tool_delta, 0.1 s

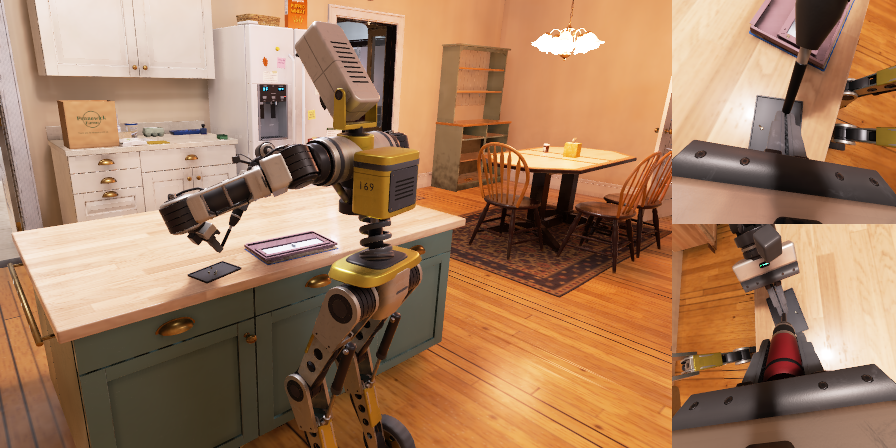R -315 413 1507, -36 82 -44, -72 5 69, 35. L -378 537 1429, 39 79 47, 77 0 -64, 2. Base. Camera 620, 1 30 95, 100 -2 0

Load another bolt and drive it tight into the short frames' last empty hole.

R501500499500500518465 L500500500500500500499 B500500500
